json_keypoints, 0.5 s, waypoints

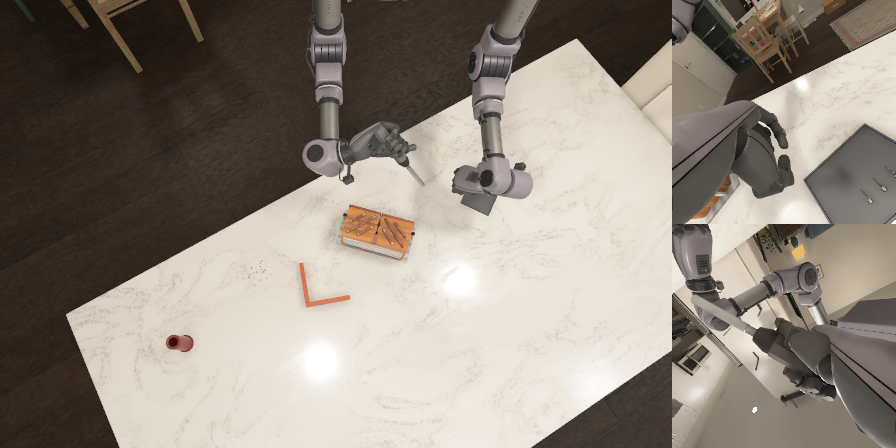R 373 -43 416, 56 70 44, -79 62 2, 0, tips 64 96 78, 20 32 76, 5 29 63, -10 28 59, -27 39 71. L 324 175 81, 2 4 -100, 62 78 5, 1, tips 15 -35 108, 22 -58 109, 5 -44 74, -11 -40 66, -27 -38 59. Base. Camera 820 -215 1358, -29 0 -96, 2 100 0
{"right": {"points": [305.9, -127.6, 363.0, 381.1, -49.6, 415.5, 365.4, -37.2, 415.9], "thumb": [64.4, 96.4, 78.4], "index": [20.4, 32.5, 76.2], "middle": [5.0, 28.8, 63.3], "ring": [-10.3, 27.8, 59.2], "little": [-27.2, 39.5, 70.9]}, "left": {"points": [320.9, 170.0, 201.0, 330.1, 183.4, 81.7, 317.1, 167.2, 80.7], "thumb": [15.3, -35.1, 108.2], "index": [21.9, -57.8, 109.1], "middle": [5.0, -43.9, 74.1], "ring": [-11.3, -39.9, 65.8], "little": [-27.1, -37.7, 59.5]}, "base": [0.0, 0.0, 0.000]}

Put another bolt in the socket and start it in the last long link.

{"right": {"points": [304.7, -126.9, 365.2, 379.4, -49.1, 418.7, 363.7, -36.7, 419.0], "thumb": [64.9, 95.2, 80.2], "index": [20.4, 32.6, 70.5], "middle": [5.0, 30.6, 59.2], "ring": [-10.4, 29.2, 55.6], "little": [-27.2, 39.6, 68.9]}, "left": {"points": [293.7, 202.3, 170.2, 303.3, 205.3, 50.2, 283.8, 198.4, 50.2], "thumb": [15.1, -35.6, 108.3], "index": [21.5, -57.4, 109.0], "middle": [5.0, -43.9, 74.2], "ring": [-11.4, -40.0, 65.2], "little": [-27.3, -37.6, 58.8]}}
